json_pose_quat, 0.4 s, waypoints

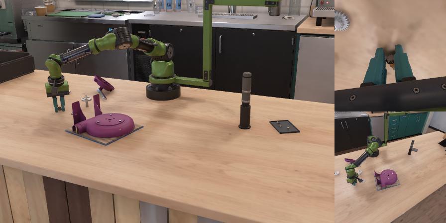R 373 -333 14, -11 -11 -99, 71 -71 0, 19. Camera 1647 825 614, -84 -41 -36, -43 90 -2
{"arm": {"position": [0.373, -0.333, 0.014], "rotation": [0.031, 0.921, 0.382, -0.073], "gripper": 0.019}}

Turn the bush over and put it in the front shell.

{"arm": {"rotation": [0.030, 0.921, 0.382, -0.069], "gripper": 0.014}}
